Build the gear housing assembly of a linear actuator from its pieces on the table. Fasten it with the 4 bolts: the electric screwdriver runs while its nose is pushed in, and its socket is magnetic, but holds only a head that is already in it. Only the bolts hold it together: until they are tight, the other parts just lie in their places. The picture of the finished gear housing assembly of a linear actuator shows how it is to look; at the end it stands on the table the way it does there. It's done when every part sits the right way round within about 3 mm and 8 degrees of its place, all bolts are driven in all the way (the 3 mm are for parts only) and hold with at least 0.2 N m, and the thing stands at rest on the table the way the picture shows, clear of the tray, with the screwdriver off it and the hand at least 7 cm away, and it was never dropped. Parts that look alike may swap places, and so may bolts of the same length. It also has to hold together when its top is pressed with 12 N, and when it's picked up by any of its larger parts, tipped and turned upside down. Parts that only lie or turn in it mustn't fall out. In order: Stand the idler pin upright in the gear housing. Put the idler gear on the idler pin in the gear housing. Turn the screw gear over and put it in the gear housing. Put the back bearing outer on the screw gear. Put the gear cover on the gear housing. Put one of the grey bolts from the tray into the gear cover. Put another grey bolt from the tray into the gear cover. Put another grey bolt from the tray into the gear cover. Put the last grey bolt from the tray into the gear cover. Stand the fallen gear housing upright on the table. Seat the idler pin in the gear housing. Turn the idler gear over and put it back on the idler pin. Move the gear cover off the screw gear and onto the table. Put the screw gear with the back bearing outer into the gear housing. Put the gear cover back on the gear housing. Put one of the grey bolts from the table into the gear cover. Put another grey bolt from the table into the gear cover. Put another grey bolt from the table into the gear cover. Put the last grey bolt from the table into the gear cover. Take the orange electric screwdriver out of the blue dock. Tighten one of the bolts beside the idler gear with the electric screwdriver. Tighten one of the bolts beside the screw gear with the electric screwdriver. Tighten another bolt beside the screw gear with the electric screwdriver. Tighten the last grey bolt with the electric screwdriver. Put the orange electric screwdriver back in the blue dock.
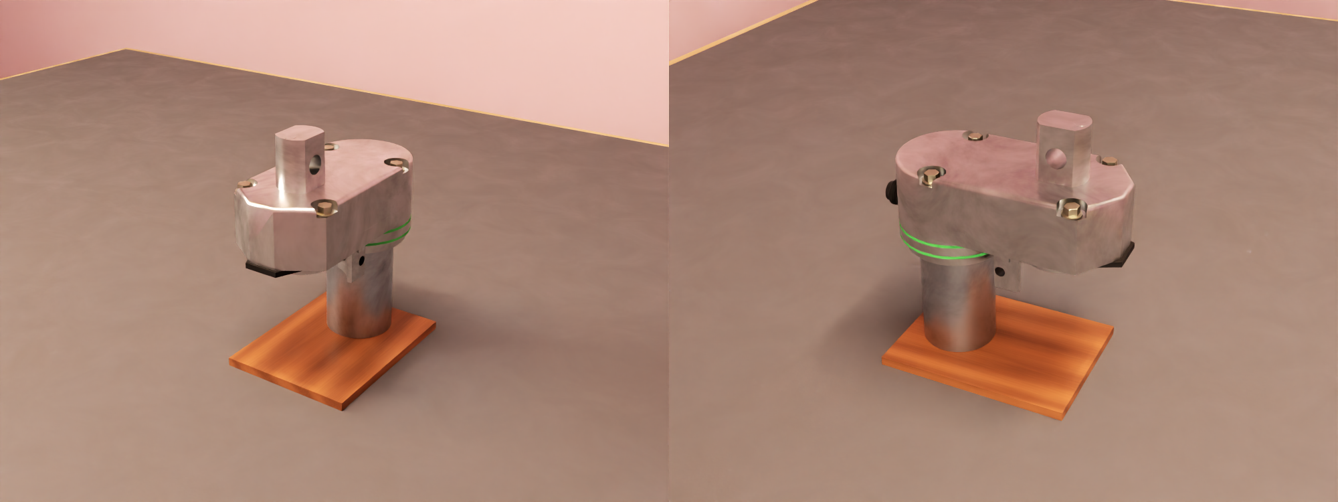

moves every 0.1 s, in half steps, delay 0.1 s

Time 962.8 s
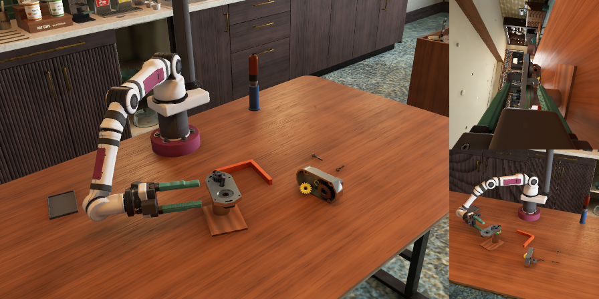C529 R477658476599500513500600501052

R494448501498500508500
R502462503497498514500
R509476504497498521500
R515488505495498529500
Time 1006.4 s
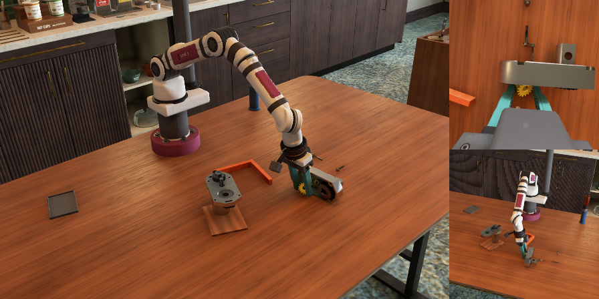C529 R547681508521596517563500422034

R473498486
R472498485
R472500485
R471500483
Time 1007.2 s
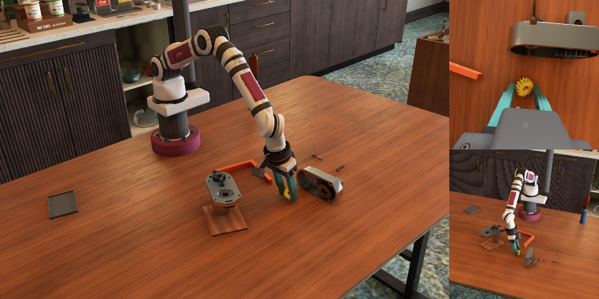C529 R535681502521596517563500422034

R486502492
R492500495
hold
hold
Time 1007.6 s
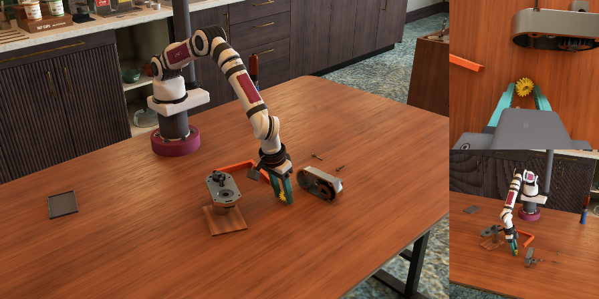C529 R533681500521596517563500422034

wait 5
R500500500500500500520
hold
hold
hold
hold
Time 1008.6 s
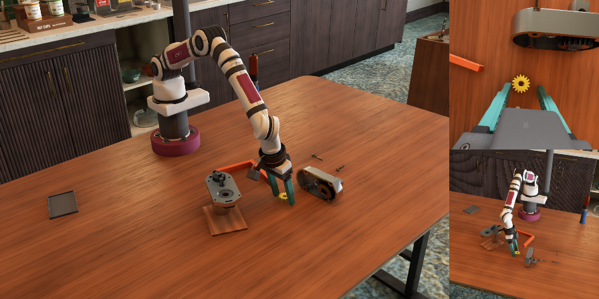C529 R533681500521596517563500422050

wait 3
R500496500
R497486499
R493472497
R491460494
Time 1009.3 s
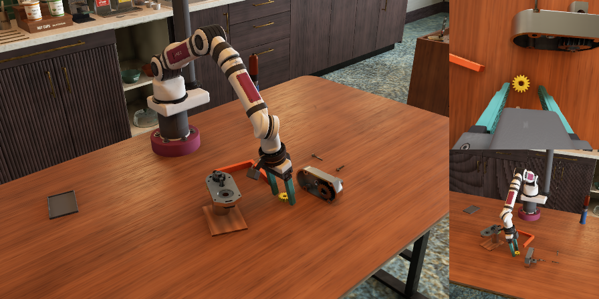C529 R533680500521596516563500422054

R493458493
R496468493
R497482495
R499492498
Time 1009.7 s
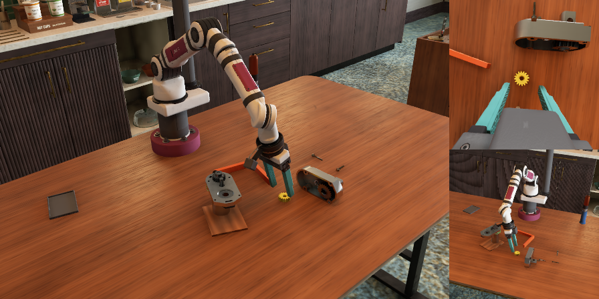C529 R531672499521596516563500422054

hold
hold
hold
hold
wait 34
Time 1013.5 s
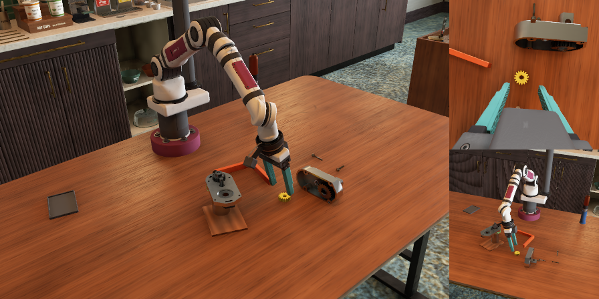C529 R531671499521596517563500422054

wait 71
R500502500502498499496
R501504502503492498500
R503508505507484496500
R505512508511472491500
R506518513514464489500
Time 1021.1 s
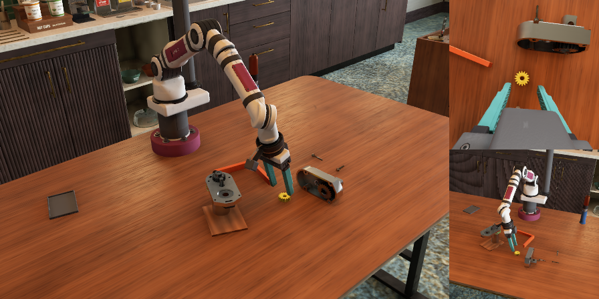C529 R531672499521596520567501426050

R506518513513464487500
R505520511511468488500
R504524510507480493500
R505526508504490495500
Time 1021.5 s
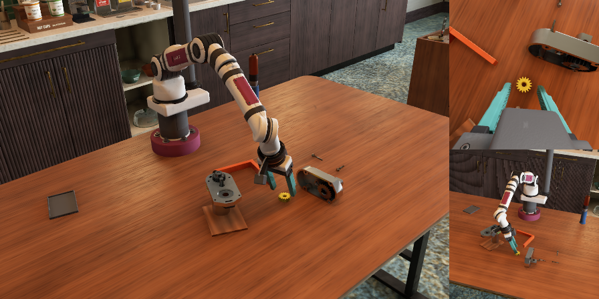C529 R532675501522592533582501443050

R506520506
R504516502
R501510502500500500500
R500508500
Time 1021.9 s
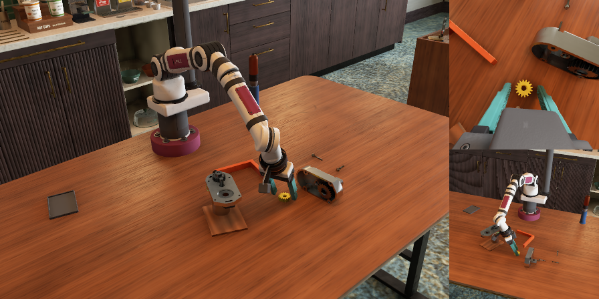C529 R533680503522590537586500449050

R500504500
R500502500500500500460
R500500500500500500460
R500500500500500500460
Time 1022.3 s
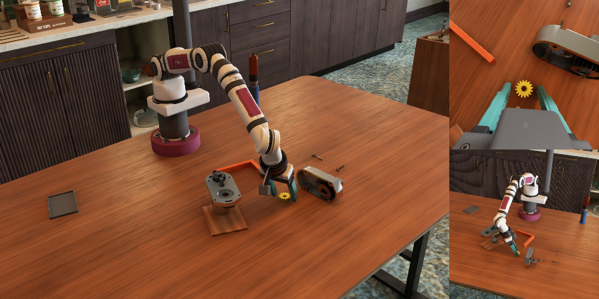C529 R533681503522590537586500449050

hold
R500500500500500500465
hold
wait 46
R500496500
